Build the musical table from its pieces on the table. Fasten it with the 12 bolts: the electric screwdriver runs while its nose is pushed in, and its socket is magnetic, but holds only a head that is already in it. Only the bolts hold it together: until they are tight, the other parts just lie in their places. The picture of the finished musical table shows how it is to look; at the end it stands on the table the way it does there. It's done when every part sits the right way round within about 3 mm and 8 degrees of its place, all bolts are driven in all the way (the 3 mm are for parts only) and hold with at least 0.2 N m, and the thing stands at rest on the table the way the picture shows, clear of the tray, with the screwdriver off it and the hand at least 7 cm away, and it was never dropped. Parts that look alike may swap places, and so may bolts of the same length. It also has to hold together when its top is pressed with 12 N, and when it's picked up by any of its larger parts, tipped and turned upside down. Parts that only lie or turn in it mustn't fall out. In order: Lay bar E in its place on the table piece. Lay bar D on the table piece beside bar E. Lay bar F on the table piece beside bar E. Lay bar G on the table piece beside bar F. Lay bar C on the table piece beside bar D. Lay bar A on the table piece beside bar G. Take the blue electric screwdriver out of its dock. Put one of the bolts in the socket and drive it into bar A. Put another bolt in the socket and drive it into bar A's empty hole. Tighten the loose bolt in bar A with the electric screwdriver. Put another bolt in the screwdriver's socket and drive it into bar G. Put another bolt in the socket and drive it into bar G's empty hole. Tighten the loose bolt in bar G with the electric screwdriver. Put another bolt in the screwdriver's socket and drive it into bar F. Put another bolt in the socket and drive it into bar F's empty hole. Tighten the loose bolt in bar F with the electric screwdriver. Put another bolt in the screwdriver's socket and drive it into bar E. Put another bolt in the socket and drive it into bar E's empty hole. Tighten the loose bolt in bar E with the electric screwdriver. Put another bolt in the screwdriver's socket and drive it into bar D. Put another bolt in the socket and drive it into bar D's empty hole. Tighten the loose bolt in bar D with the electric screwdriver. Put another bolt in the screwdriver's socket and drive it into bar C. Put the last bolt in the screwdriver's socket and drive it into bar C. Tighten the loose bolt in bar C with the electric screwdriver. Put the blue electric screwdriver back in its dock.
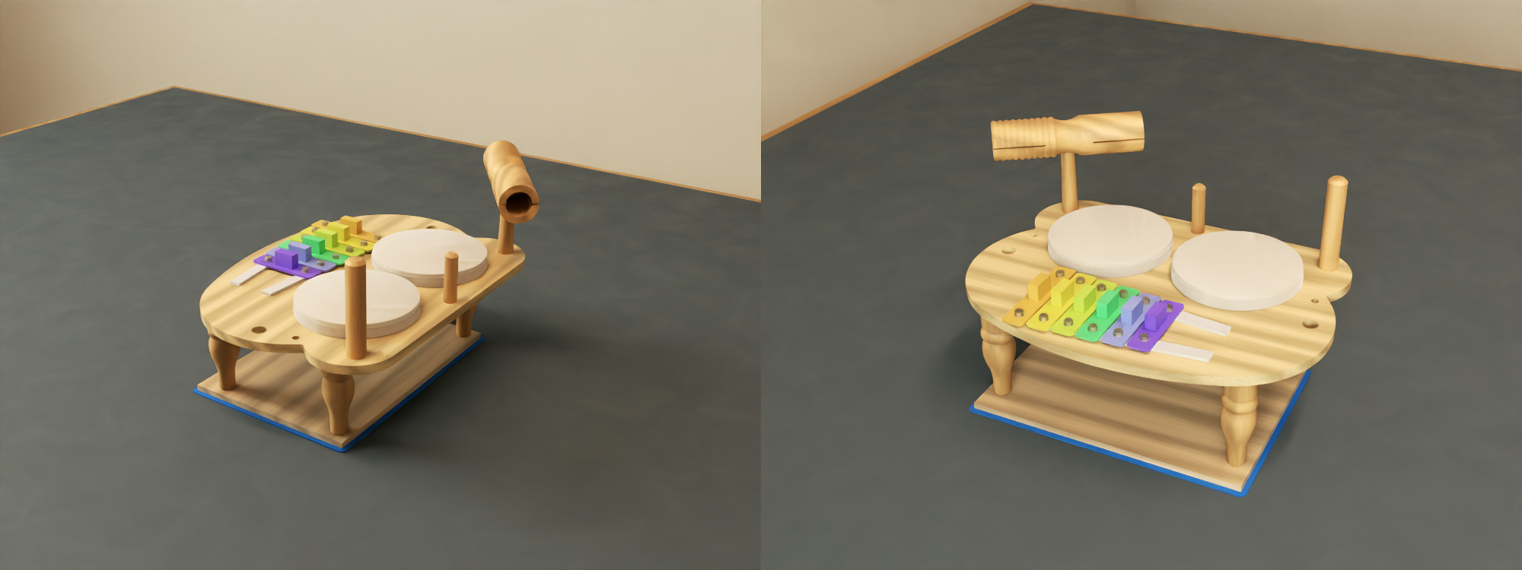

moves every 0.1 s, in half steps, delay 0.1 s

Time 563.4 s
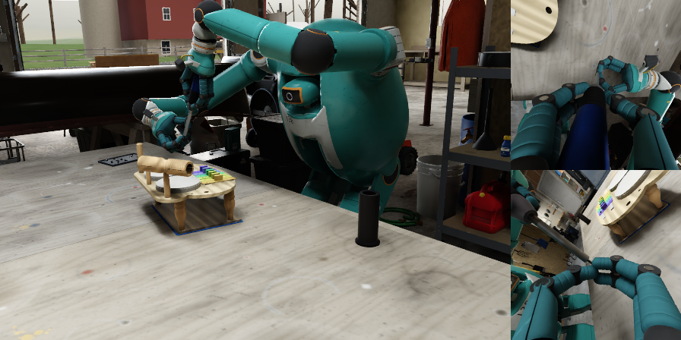C516 R449568571564530430437573474000t500495628i512503629m488504630e447554678 L458537560473591532431458559017t500517645i512483646m488484647e530507498

L503492495
hold
hold
hold
hold
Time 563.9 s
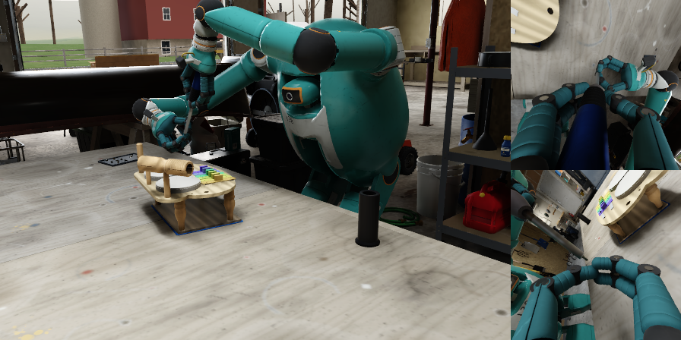C516 R449568571564530430437573474000t500495628i512503629m488504630e447554678 L458537560473591532431458559017t500517645i512483646m488484647e531507498

hold
hold
hold
L502498500
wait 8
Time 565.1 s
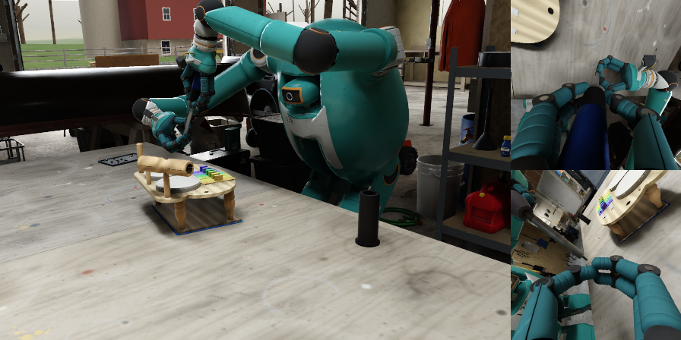C516 R449568571564530430437573474000t500495628i512503629m488504630e447554678 L459537560473591532431458559017t500517645i512483646m488484647e531507498

hold
hold
hold
hold
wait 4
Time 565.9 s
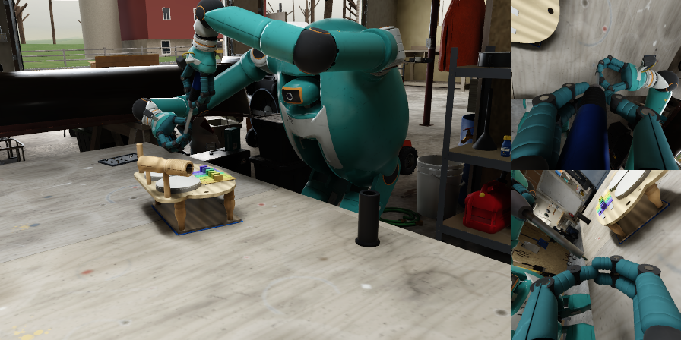C516 R449568571564530430437573474000t500495628i512503629m488504630e447554678 L459537560473591532431458559017t500517645i512483646m488484647e531507498

hold
hold
hold
hold
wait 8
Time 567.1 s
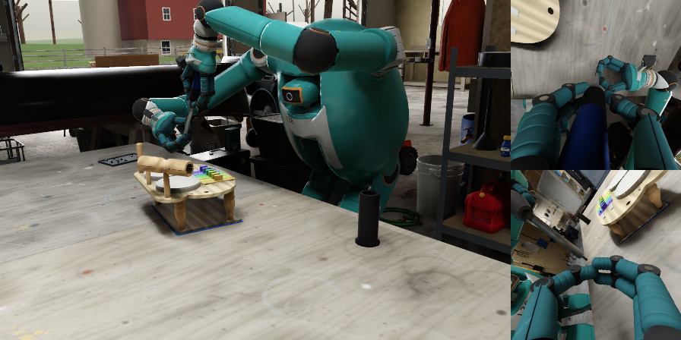C516 R449568571564530430437573474000t500495628i512503629m488504630e447554678 L459537560473591532431458559017t500517645i512483646m488484647e531507498

hold
hold
hold
hold
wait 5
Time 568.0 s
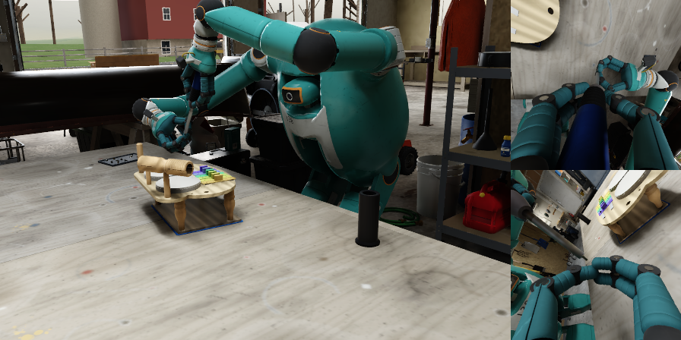C516 R449568571564530430437573474000t500495628i512503629m488504630e447554678 L459537560473591532431458559017t500517645i512483646m488484647e531507498

hold
hold
hold
hold
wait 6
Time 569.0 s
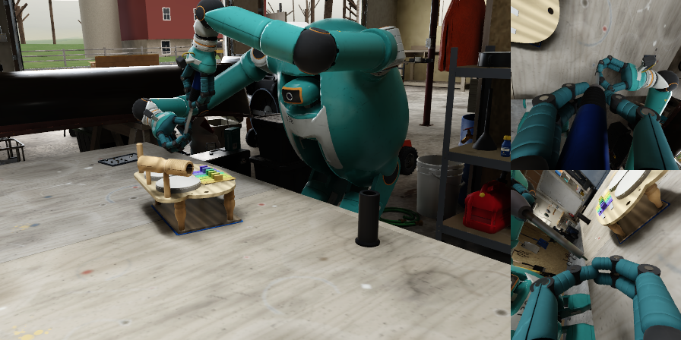C516 R449568571564530430437573474000t500495628i512503629m488504630e447554678 L459537560473591532431458559017t500517645i512483646m488484647e531507498

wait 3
L500498498
L499494496
L502494487499496496500
R498500500 L502496477496492493500
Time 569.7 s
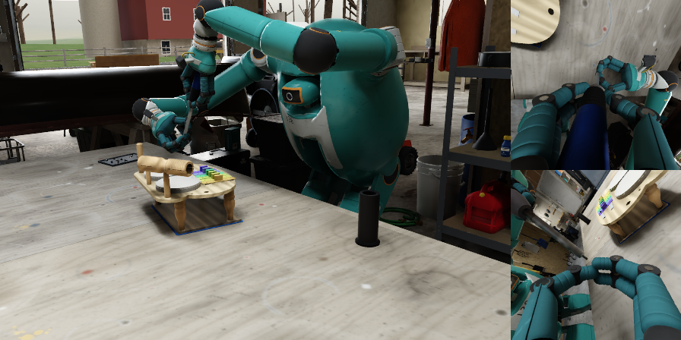C516 R449568571564530430437573474000t500495628i512503629m488504630e447554678 L458536559473591532431459559017t500517645i512483646m488484647e531506498

R491498508502500500500 L504498467496488489500
R482492522505502497500 L507498462495486487500
R472492534518508490500 L506500458495486487500
R462500544538516478500 L506502456493486487500
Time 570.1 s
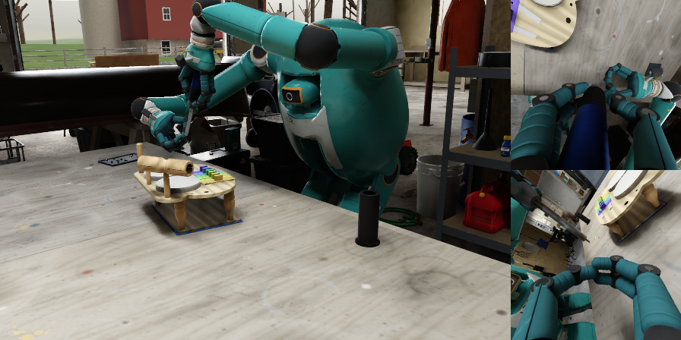C516 R447567574564531430438575477000t500495628i512503629m488504630e446551680 L459536552479594527422467554017t500517645i512483646m488484647e532504497

R457506549555524467500 L506504456493484487500
R455508550566530461500 L504504458493484487500
R455510550571536459500 L504502456493486487500
R454510548571542459500 L504500456493486487500
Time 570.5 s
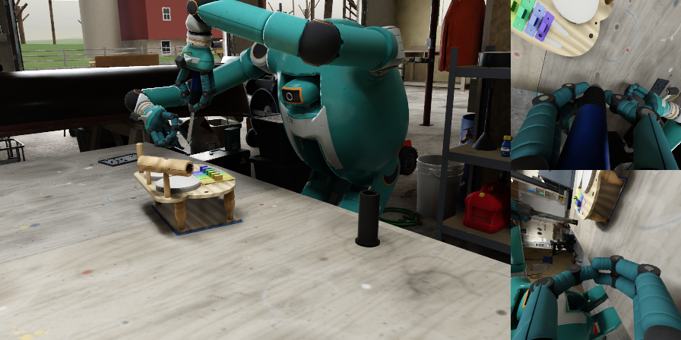C516 R437568584560545434460589524000t500495628i512503629m488504630e443538686 L461537542485597521414477545017t500517645i512483646m488484647e533502497

R452510548570546460500 L504500456491484487500
R451512550568548462500 L504498456491484487500
R451512550568552464500 L504498456491484487500
R455510550567556466500 L503500455492484489500
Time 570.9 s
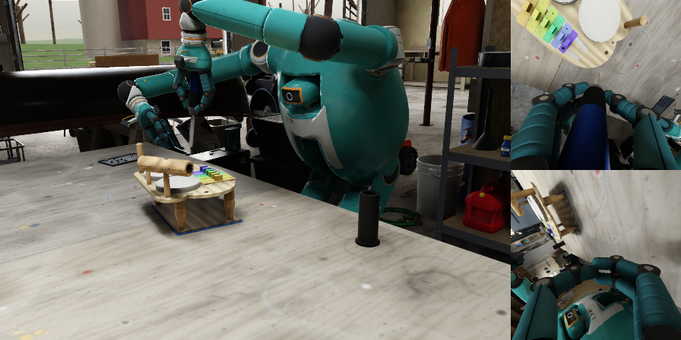C516 R425572597553563442509563577000t500495628i512503629m488504630e440527689 L462538531494599513407490534017t500517645i512483646m488484647e532499497

R457510549563560469500 L503500455492484489500
R459512549561562470500 L503500455490484490500
R457514549560564472500 L502502457490486490500
R457512549556568475500 L502502461490486490500e497478507
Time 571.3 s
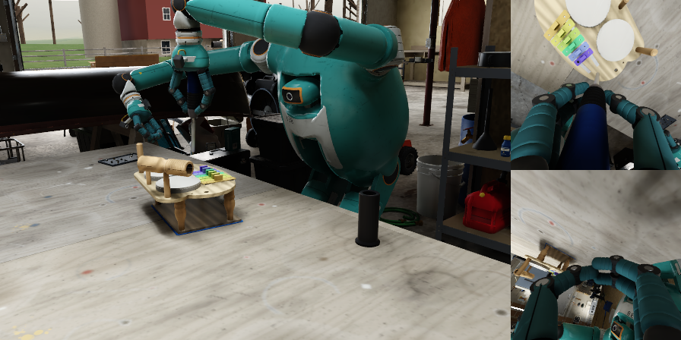C516 R417574607545575451552523582000t500495628i512503629m488504630e440518690 L462538522500600507403498525017t500517645i512483646m488484647e532498498

R457510549555570477500 L502504467490486492500
R455510550553572479500 L502510477493488493500e497488505
R454512548551576482500 L502518487495492495500
R454512546548578486500 L499516496
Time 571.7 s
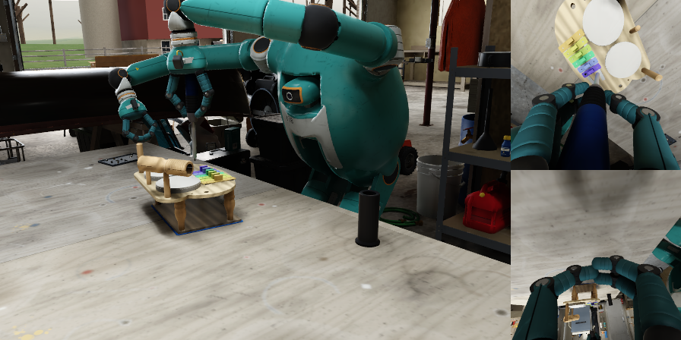C516 R405577620533587463591480536000t500495628i512503629m488504630e440513691 L463541515506600501401506515017t500517645i512483646m488484647e531495499

R454512546545580489500 L500514500
R459514549541582490500 L500512502
R459514551539582492500 L500506500
R457512551538584497500
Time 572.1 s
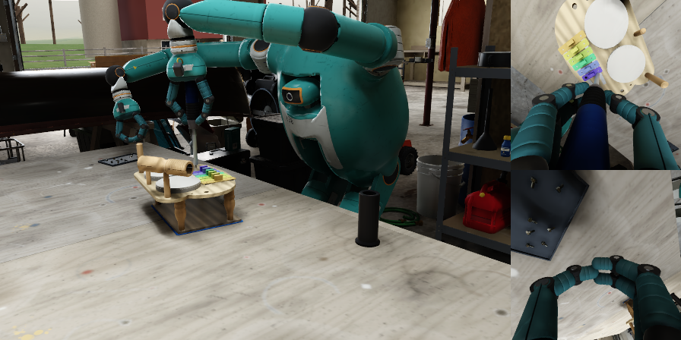C516 R395580631521595476591472470000t500495628i512503629m488504630e440510691 L463544515506600500401505515017t500517645i512483646m488484647e531496498

R457512549535586499500
R457512549531586502500
R457514549529586504500
R456514547526588507500
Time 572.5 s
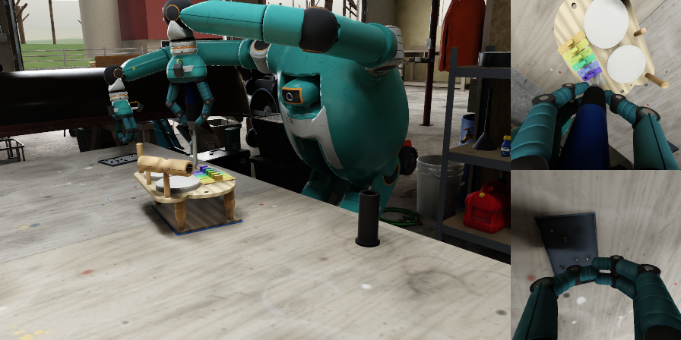C516 R387583641510599488559484421000t500495628i512503629m488504630e440509690 L463544515506600500401505515017t500517645i512483646m488484647e531496498

R461516542520580510500
R470520532516562509500
R482520522511540506500e496500493
R492516510505520503500
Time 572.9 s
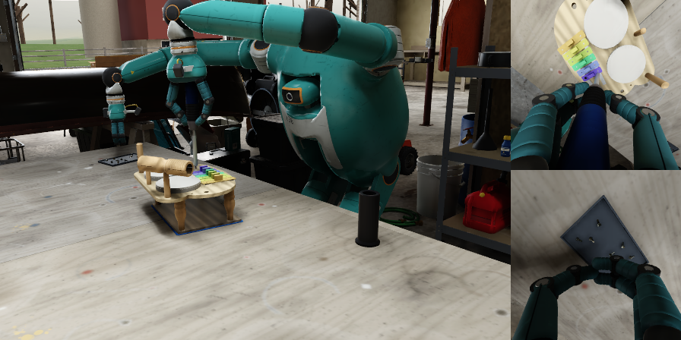C516 R379587650500600500508500400000t500495628i512503629m488504630e439509689 L463544515506600500401505515017t500517645i512483646m488484647e531497498

R499510504
L500496500
R500502500
hold
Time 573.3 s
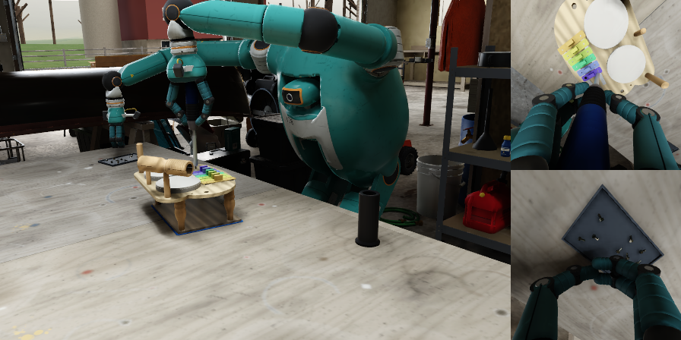C516 R378589650500600500505500400000t500495628i512503629m488504630e439509689 L463544515506600500401505515017t500517645i512483646m488484647e531497498

hold
hold
hold
hold
hold
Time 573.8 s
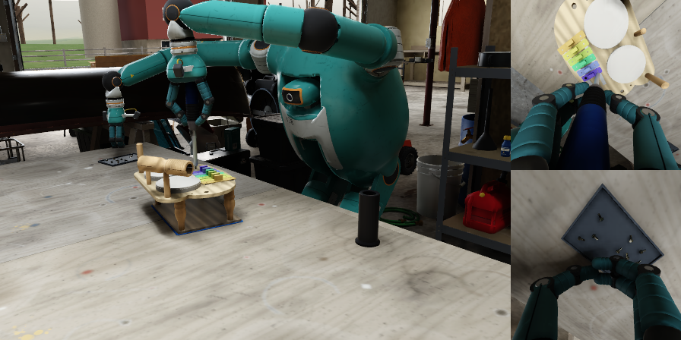C516 R378589650500600500505500400000t500495628i512503629m488504630e439510689 L463544515506600500401505515017t500517645i512483646m488484647e531497498

hold
hold
hold
hold
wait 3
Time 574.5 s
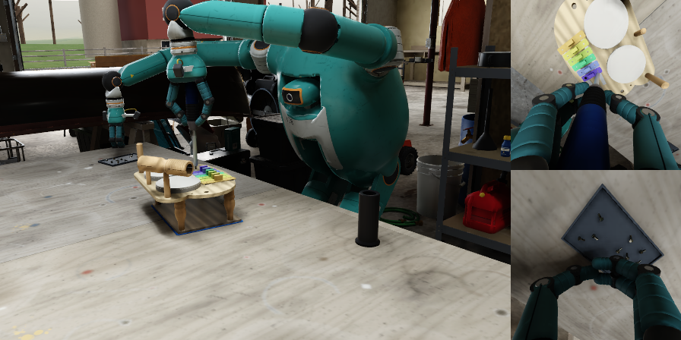C516 R378589650500600500505500400000t500495628i512503629m488504630e439510689 L463544515506600500401505515017t500517645i512483646m488484647e531497498

hold
hold
hold
hold
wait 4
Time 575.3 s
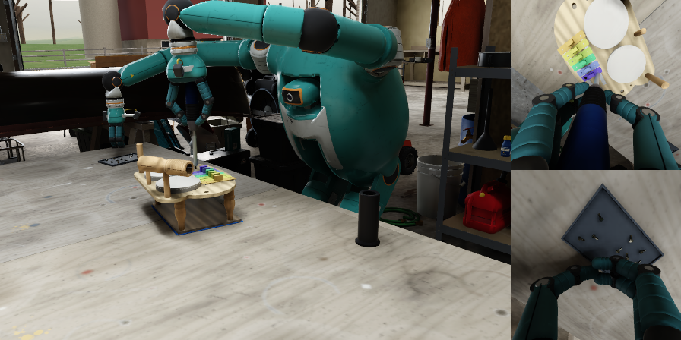C516 R378589650500600500505500400000t500495628i512503629m488504630e439510689 L463544515506600500401505515017t500517645i512483646m488484647e531497498

hold
hold
hold
hold
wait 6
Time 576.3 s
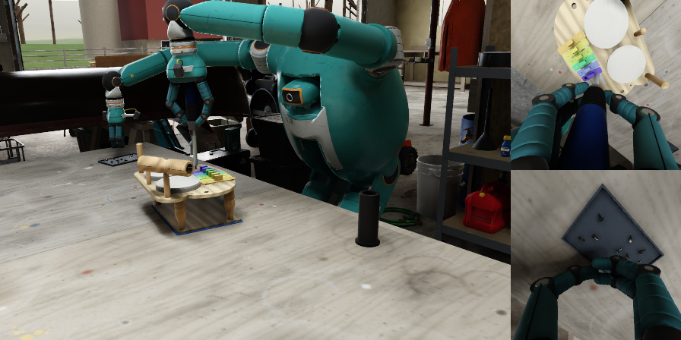C516 R378589650500600500505500400000t500495628i512503629m488504630e439510689 L463544515506600500401505515017t500517645i512483646m488484647e531497498

hold
hold
hold
hold
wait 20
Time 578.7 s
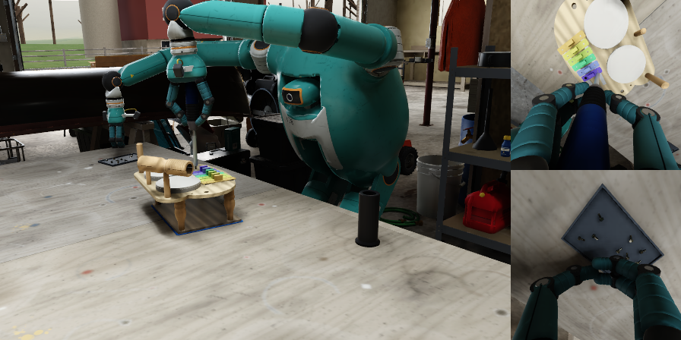C516 R378589650500600500505500400000t500495628i512503629m488504630e439510689 L463544515506600500401505515017t500517645i512483646m488484647e531497498

hold
hold
hold
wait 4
L499500494
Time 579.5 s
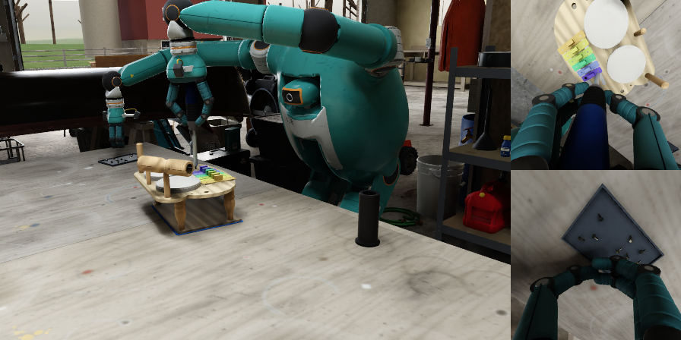C516 R378589650500600500505500400000t500495628i512503629m488504630e439510689 L463544515506600500401505515017t500517645i512483646m488484647e531497498

L500502490
L500502492
L500502498
L500502500
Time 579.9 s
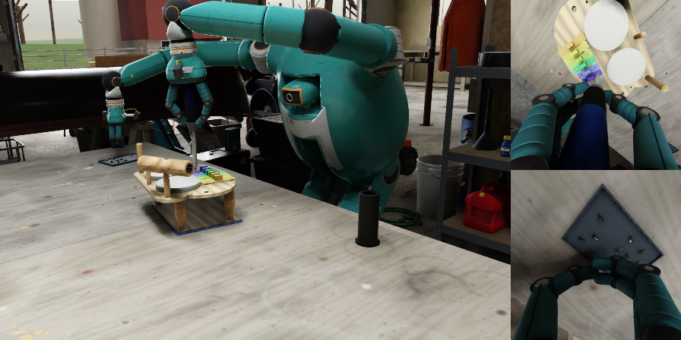C516 R378589650500600500505500400000t500495628i512503629m488504630e439510689 L462544513506600500401505515017t500517645i512483646m488484647e532497498

hold
L502500498
L502500500
L500502502
